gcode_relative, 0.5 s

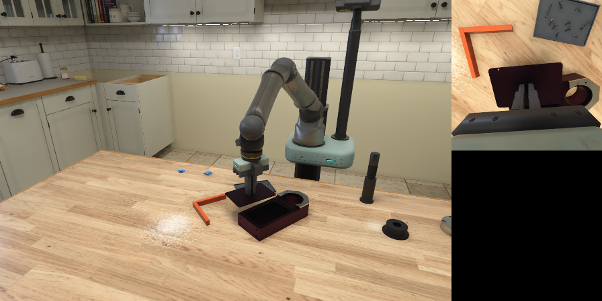R 665 -134 96, -2 -1 -100, -75 66 1, 7. Base. Camera 1518 95 608, -87 -32 -38, -34 94 -2

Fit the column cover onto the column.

G91 G1 X26.7 Y62.7 Z-20.2 A-0.1 B0.3 C6.6 S0.0
